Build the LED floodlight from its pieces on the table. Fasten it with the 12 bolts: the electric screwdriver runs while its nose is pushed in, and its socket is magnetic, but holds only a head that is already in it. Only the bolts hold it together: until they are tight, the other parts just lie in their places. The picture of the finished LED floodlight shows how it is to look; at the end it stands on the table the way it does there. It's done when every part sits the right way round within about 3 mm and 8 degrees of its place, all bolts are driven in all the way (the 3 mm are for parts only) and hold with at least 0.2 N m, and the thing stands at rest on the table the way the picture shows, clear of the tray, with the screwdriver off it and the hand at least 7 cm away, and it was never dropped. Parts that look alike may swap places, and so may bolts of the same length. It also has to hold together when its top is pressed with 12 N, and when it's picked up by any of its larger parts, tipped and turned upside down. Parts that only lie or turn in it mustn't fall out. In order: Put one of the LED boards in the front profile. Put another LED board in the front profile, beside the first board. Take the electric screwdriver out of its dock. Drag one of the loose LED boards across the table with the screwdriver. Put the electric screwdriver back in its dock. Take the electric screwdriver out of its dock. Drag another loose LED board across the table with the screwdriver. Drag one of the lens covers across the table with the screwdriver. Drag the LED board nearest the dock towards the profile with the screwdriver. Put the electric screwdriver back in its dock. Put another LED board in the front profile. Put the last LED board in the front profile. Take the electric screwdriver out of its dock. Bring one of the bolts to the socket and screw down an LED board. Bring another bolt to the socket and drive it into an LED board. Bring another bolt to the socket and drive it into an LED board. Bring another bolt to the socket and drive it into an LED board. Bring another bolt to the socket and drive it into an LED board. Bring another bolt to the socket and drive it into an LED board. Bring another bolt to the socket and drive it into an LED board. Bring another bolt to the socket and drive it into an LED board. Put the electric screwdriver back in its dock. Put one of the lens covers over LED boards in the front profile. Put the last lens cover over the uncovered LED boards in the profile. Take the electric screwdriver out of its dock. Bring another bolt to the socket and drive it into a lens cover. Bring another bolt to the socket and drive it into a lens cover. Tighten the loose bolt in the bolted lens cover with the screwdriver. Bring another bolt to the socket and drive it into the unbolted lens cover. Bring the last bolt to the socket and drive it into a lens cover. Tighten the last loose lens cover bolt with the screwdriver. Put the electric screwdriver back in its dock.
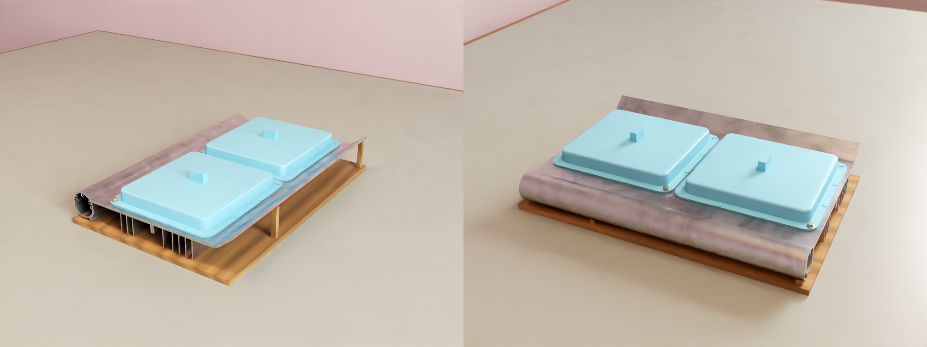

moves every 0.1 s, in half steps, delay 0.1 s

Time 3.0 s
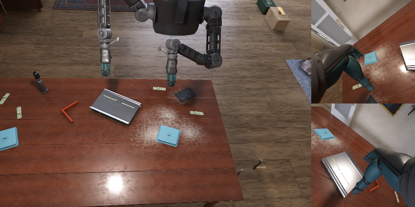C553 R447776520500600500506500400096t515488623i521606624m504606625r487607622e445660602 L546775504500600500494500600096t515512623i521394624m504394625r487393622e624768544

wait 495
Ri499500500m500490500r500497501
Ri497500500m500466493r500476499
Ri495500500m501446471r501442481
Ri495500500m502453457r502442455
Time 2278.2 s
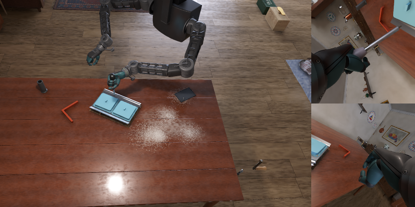C553 R407818566472591468441458431003t517534607i518560608m507543574r490541566e425759686 L454786484482506402598496482000t536439604i520466573m506467571r491470566e574762516

L505530497
L508550493m500489488
L508562493
L506564494
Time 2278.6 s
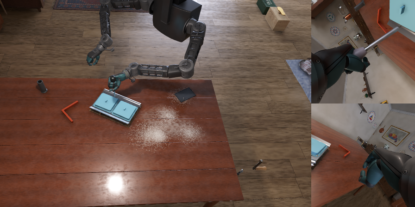C553 R407818566472591468441458431003t517534607i518560608m507543574r490541566e425759686 L455793483482506402598496482000t536439604i520466572m506467572r491469566e575767517

L504556498e494522510
L502548499
L502542499
L500532500
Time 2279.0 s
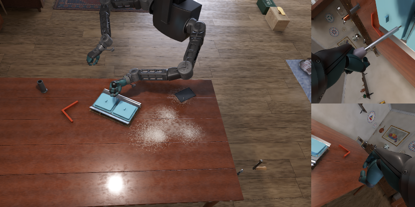C553 R407818566472591468441458431003t517534607i518560608m507543574r490541566e425759686 L456805483482505402598496482000t536439604i520466572m506467572r491469566e574772519

Lr498490487
L499500498502498499500
hold
Lr499490487
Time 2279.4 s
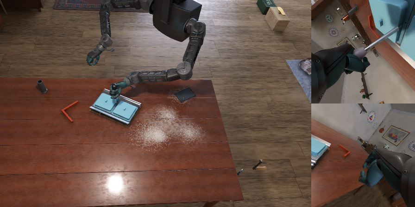C553 R407818566472591468441458431003t517534607i518560608m507543574r490541566e425759686 L456808483483506402598496482000t536439604i520466572m506467572r490469566e573773520

L500498500
hold
hold
hold
hold
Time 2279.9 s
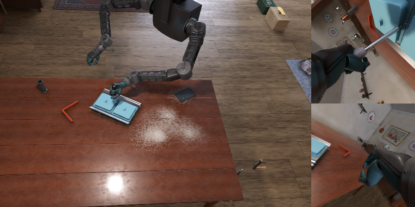C553 R407818566472591468441458431003t517534607i518560608m507543574r490541566e425759686 L456808483483506402598496483000t536439604i520466572m506467572r491469566e573772520

Lm500490487r500490486
hold
hold
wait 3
Li502490485
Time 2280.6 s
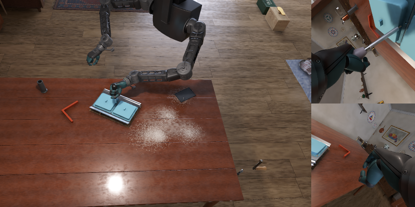C553 R407818566472591468441458431003t517534607i518560608m507543574r490541566e425759686 L456808483483506402598496483000t536439604i520466572m506467571r491470566e573772520

hold
hold
hold
hold
Lr499490487
hold
Lm500489488
hold
Li501490485
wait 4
Lm499489488
